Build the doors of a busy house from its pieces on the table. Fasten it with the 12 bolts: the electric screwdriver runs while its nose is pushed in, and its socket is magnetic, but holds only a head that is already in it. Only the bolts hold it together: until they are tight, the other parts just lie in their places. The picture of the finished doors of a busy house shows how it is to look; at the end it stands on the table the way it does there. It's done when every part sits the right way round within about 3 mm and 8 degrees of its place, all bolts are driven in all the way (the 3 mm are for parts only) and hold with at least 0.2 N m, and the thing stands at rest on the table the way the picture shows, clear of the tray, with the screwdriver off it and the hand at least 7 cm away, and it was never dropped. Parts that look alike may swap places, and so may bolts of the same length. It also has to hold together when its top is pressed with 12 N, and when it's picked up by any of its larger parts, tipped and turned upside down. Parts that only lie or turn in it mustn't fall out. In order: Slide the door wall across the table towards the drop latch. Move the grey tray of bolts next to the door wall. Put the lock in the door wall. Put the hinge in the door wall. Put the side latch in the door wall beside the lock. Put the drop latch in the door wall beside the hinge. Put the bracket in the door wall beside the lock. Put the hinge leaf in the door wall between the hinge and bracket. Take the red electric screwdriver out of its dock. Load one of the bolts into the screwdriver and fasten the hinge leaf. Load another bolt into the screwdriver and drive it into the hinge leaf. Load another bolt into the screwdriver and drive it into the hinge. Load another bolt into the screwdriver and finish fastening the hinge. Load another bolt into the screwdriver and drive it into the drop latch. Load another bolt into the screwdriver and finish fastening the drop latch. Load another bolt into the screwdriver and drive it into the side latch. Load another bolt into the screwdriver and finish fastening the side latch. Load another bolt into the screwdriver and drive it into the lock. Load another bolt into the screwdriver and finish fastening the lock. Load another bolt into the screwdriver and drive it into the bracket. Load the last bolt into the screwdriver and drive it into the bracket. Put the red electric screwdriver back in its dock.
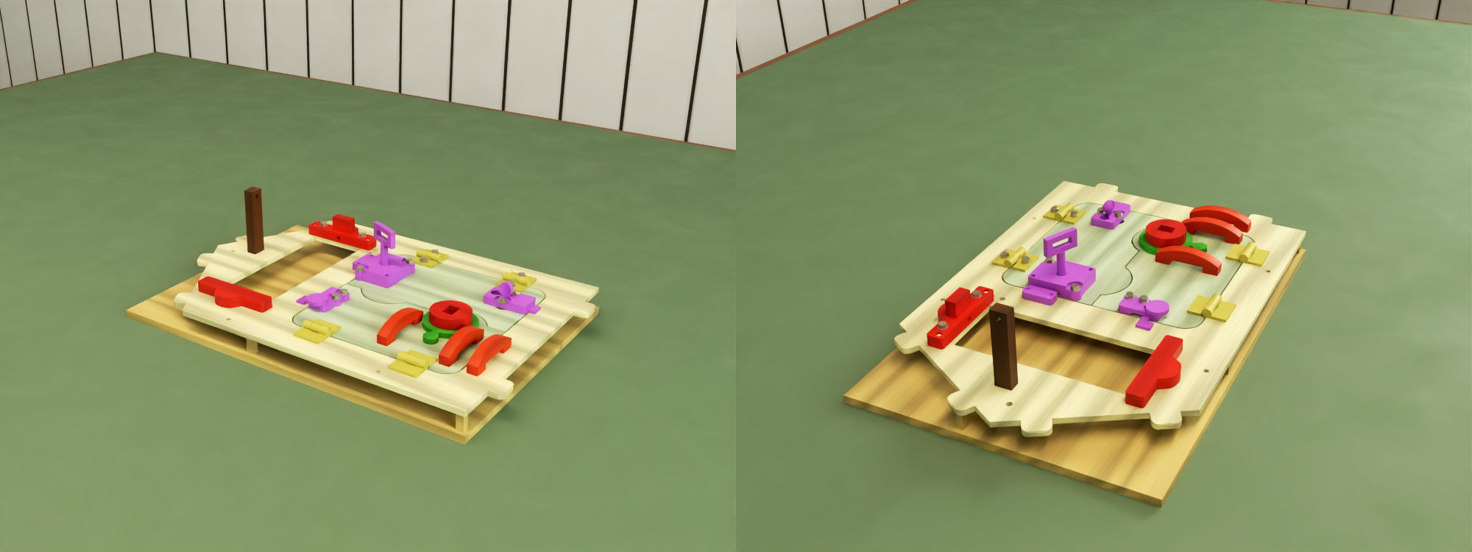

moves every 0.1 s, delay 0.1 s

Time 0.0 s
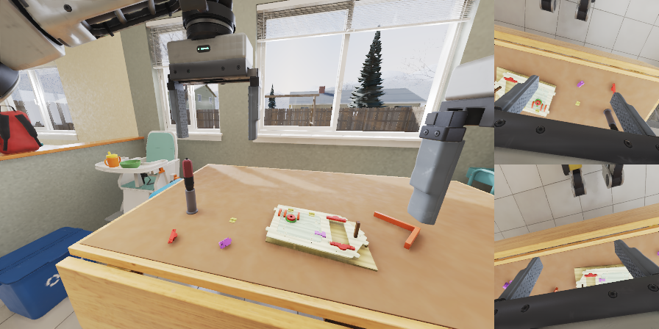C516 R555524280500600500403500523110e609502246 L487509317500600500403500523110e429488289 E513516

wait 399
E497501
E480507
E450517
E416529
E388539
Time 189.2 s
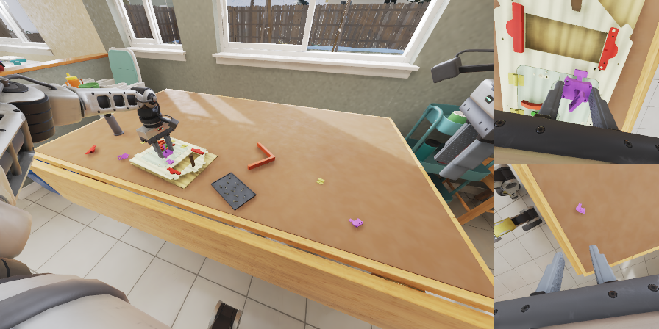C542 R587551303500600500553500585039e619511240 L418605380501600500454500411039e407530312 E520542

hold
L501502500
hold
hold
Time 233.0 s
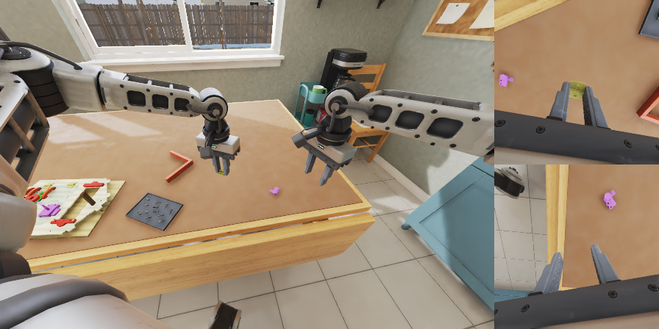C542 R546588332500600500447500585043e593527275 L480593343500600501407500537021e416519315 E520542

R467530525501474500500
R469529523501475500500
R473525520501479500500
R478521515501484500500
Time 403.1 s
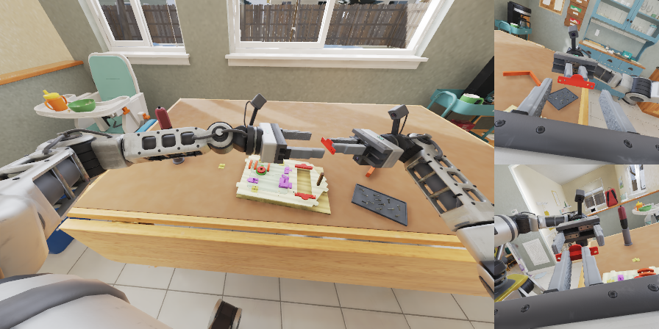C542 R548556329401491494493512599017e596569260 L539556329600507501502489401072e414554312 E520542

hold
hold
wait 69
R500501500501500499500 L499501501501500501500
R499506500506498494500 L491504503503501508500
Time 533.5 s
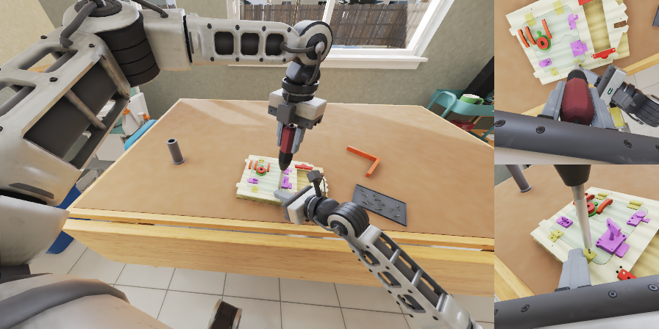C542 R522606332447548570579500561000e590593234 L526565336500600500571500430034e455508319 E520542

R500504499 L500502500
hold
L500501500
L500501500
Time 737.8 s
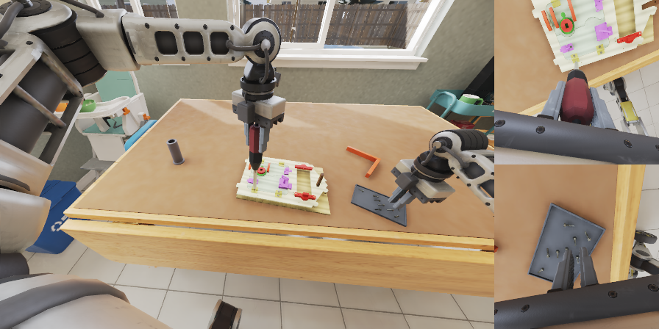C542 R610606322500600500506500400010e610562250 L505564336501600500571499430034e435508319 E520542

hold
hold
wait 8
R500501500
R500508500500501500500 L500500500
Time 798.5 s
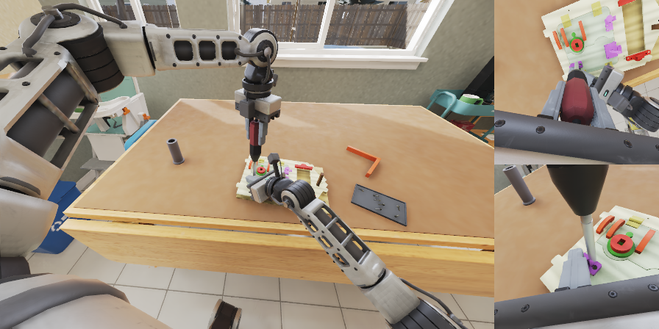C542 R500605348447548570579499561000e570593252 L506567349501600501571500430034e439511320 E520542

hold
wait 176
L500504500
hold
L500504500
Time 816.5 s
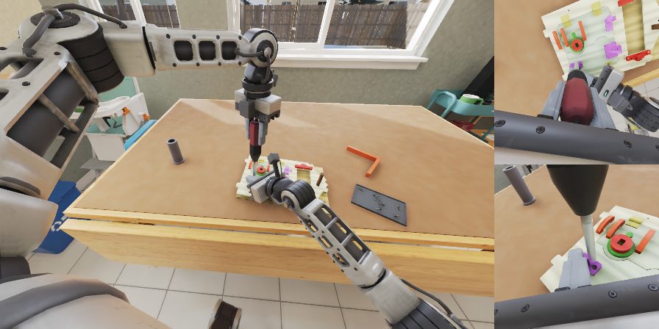C542 R500605348447548570579499561000e570593252 L506567349501600501571500430034e439511320 E520542

hold
L500504500
hold
L500505500
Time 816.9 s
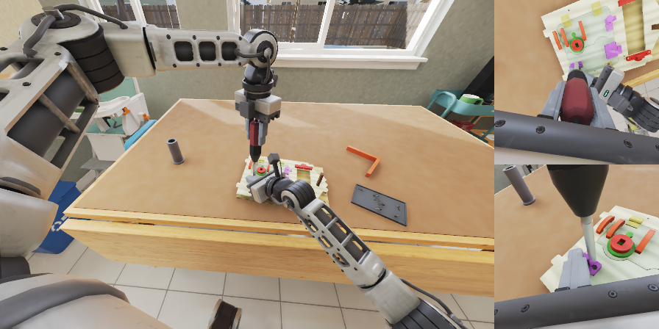C542 R500605348447548570579499561000e570593252 L506568349501600501571500430034e439511321 E520542

hold
hold
hold
L500505500
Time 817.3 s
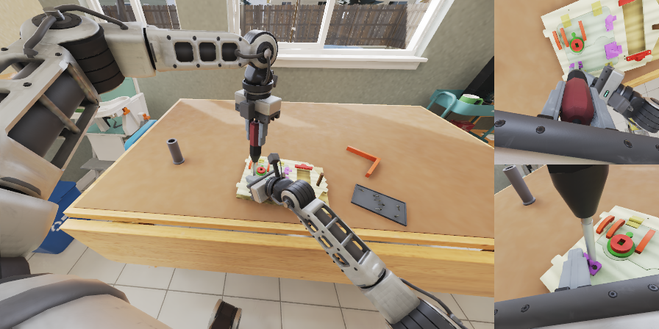C542 R500605348447548570579499561000e570593252 L506568349501600501571500430034e439511321 E520542

hold
L500505500
hold
hold
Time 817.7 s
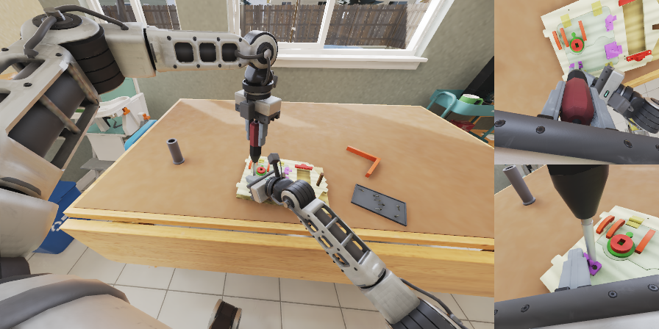C542 R500605348447548570579499561000e570593252 L506568349501600501571500430034e439511321 E520542

L499505500
hold
hold
L499506500
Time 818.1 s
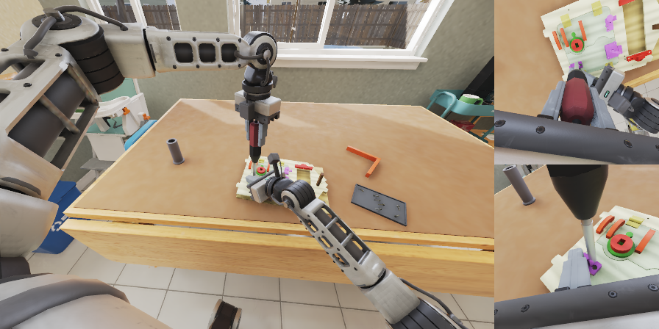C542 R500605348447548570579499561000e570593252 L506568349501600501571500430034e439511321 E520542

hold
hold
L500506500
hold
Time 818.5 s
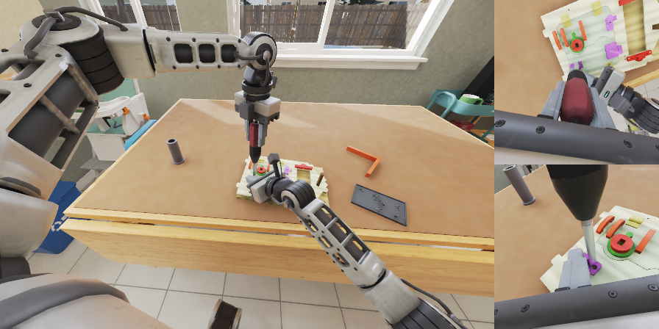C542 R500605348447548570579499561000e570593252 L506569349501600501571500430034e439512321 E520542

hold
hold
L499506500
hold
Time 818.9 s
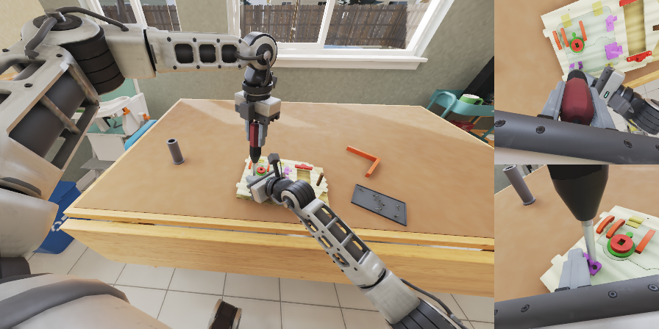C542 R500606348447548570579499561000e570593252 L506569349501600501572500430034e439512321 E520542

hold
hold
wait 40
L500503500
L500498500
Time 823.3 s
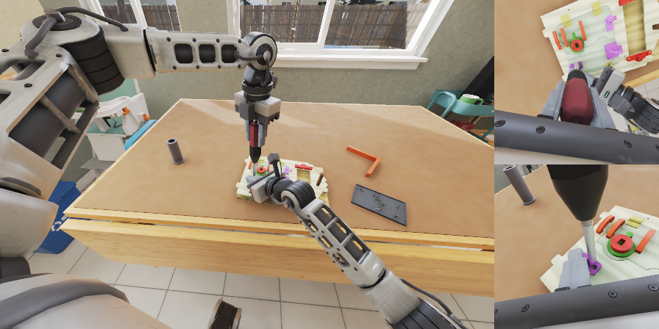C542 R500606348447548570579499561000e570593252 L506569349501600501571500430034e439512321 E520542

L500493500
L500489500
L500479500
L500471501499500499500
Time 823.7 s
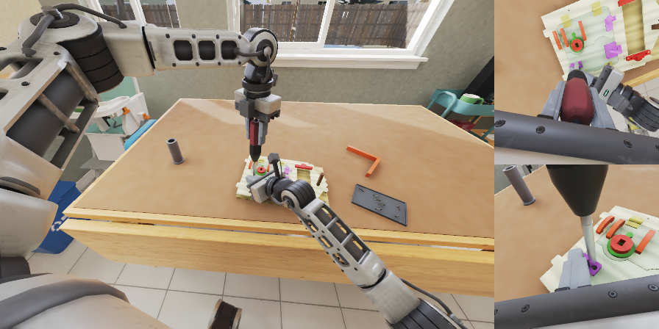C542 R500605348447547570579499561000e570593251 L506566349501600501571500430034e439511320 E520542

L498470509497500493500
L495471519495500485500
R502498497 L492476527492500478500
R504490494 L491481531491500474500
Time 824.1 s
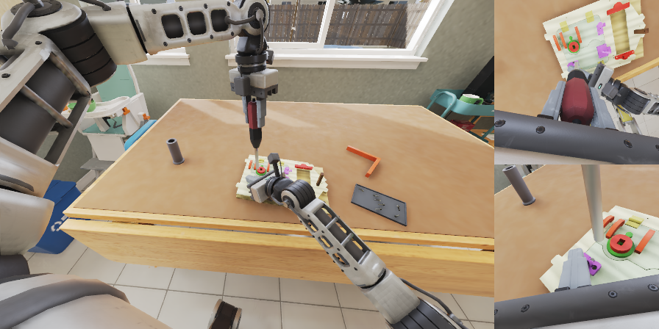C542 R500605348447548570579499561000e570593251 L505554353512599496570489430034e436509319 E520542

R511481493497501500500 L492485528492499477500
R521477492493503501500 L495488521494499482500
R530474492490506501500 L498493511497500490500
R537474493487507501500 L499497504
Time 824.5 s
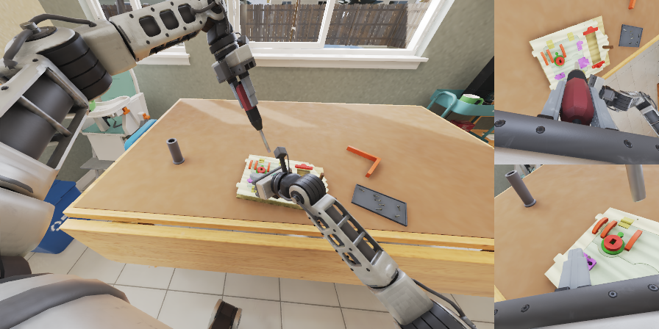C542 R505599345448551568581503559000e574592251 L501547365544588484562457434034e432515320 E520542

R540475494485507502500
R542476494485508502500
R543480493485509501500
R545484492484509501500 L500499499500500499500
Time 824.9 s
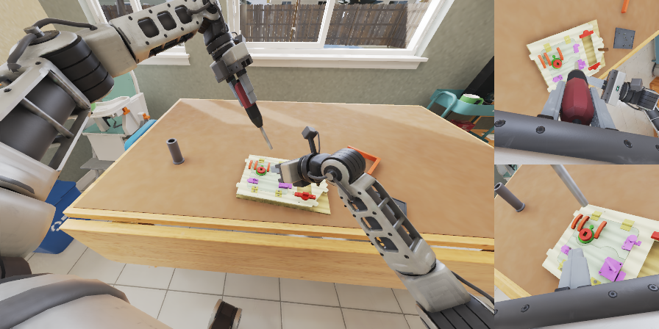C542 R522588342454564562587516548000e582586254 L501547366546587484560456434034e432516320 E520542

R547489491484510501500
R547494491484511500500
R549498490484512499500
R551499490484513499500e515488499
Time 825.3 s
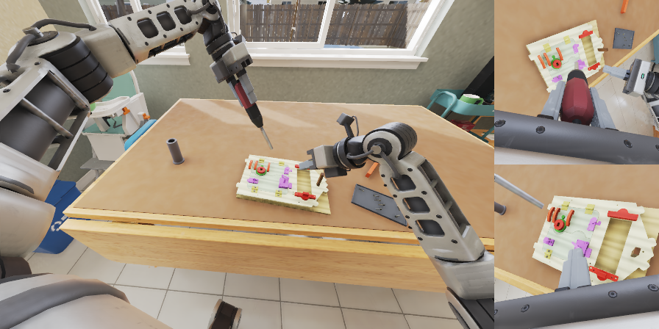C542 R542583338462577552592526529000e590580255 L501547366547587484560455434034e431516320 E520542

R551501490485513499500
R550504489485513498500
R548504489485513498500
R547503488486513497500e519481496
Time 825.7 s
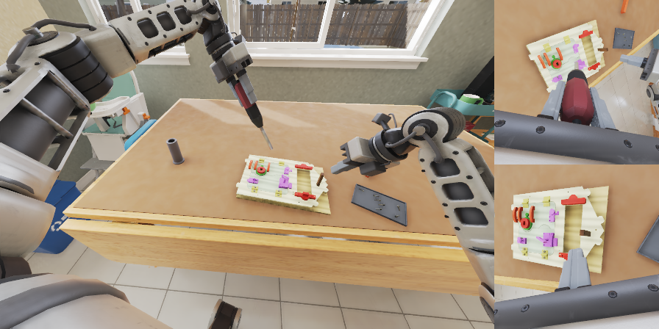C542 R564583334472588539596529504000e597574254 L501547366547587484560455434034e431516320 E520542

R547504489487514497500e525474493
R548507490487514496514
R547512491488514496507e517479494
R545517491489513495508
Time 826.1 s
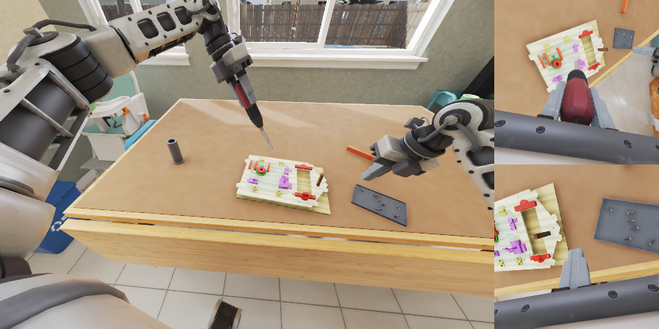C542 R585586329483595524595523478000e606565252 L501547366547587484560455434034e431516320 E520542

R544523490489513495500
R542528490490513495503
R539528491491512495500
R536527492492511495500
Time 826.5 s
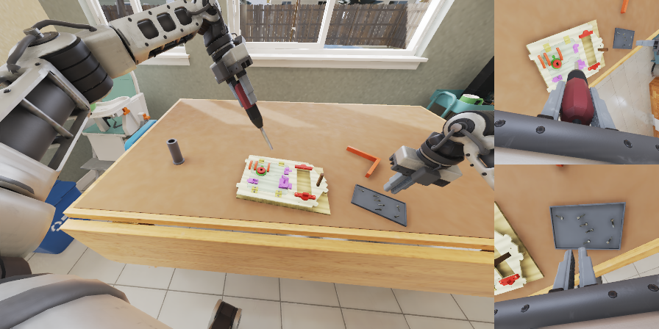C542 R606597324494599509589510455008e610561250 L501547366547587484560455434034e431516320 E520542

R530521494494509496500
R522515495495506497500
R512508497497504498500
R504503499499502499505
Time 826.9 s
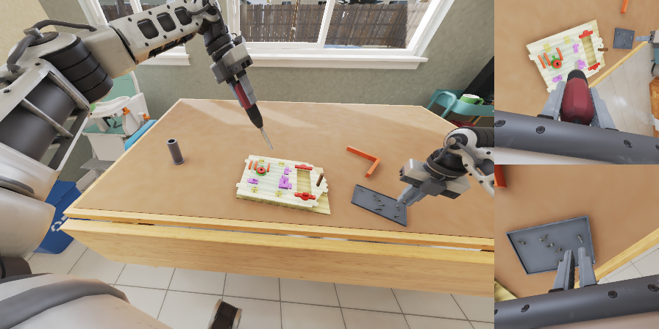C542 R617605322499600501583501445008e610561250 L501547366547587484560455434034e431516320 E520542

hold
R499499500500499500497
hold
R500500500
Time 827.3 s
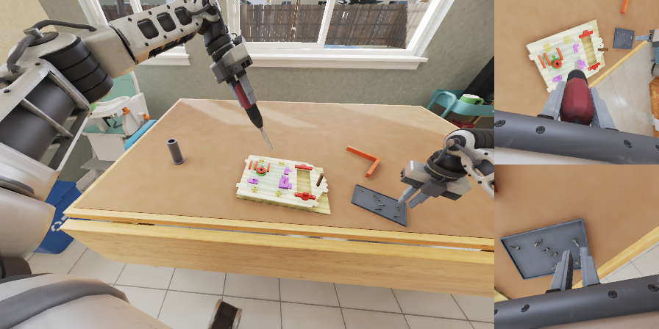C542 R618606322500600500582500443010e610561251 L501547366547587484560455434034e431516320 E520542

hold
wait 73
R500503500
R500510499
R500516499
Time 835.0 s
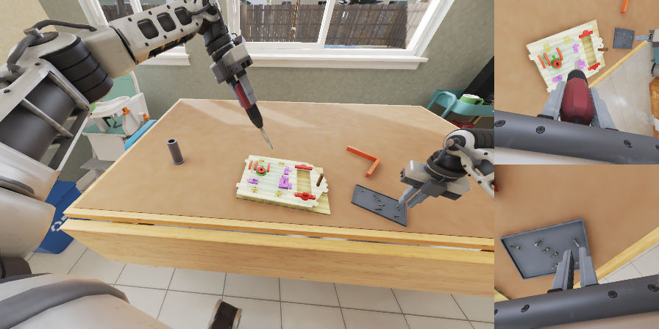C542 R618606322500600500583500444010e610561251 L501547366547587484560455434034e431516320 E520542

R500516499
R500513500
R500510500
R500507500
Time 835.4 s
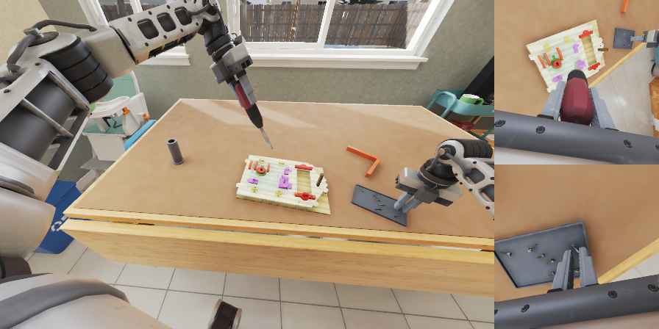C542 R618613322500600500583500444010e609563250 L501547366547587484560455434034e431516320 E520542

R500504500
hold
hold
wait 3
R500501500500500500490
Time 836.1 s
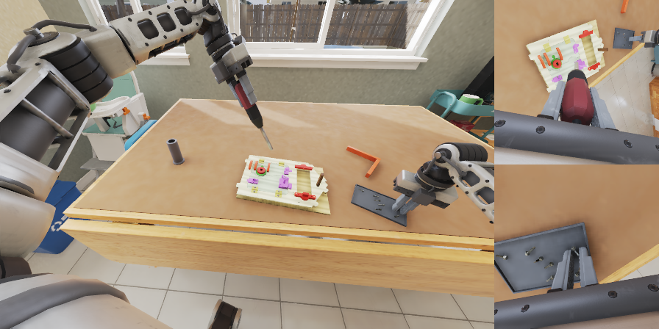C542 R618615322500600500583500444010e608564250 L501547366547587484560455434034e431516320 E520542

hold
R500501499
hold
hold
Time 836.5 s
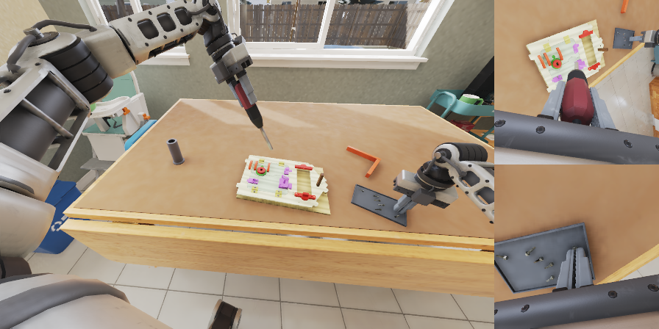C542 R618615322500600500583500444002e609564250 L501547366547587484560455434034e431516320 E520542

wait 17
R500500500 L500499500
R500493500 L502504499
R500482501 L505510497
R494472503501496501500 L507514496500500499500
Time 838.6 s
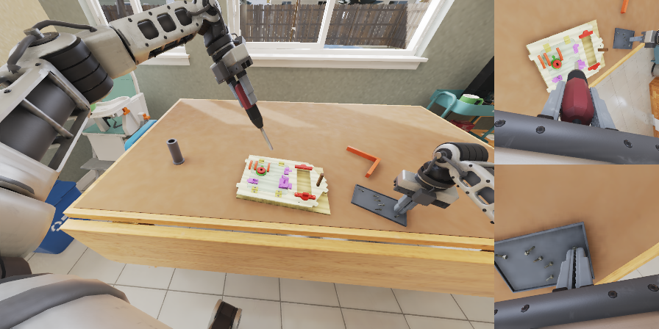C542 R618614322500600500583500444002e609563250 L501548365547587484560455434034e431516320 E520542

R486468505502492503500 L508514496
R477466509503487505500 L506513496
R469466511504483506500 L504511496
R464467513505480507500 L502506497
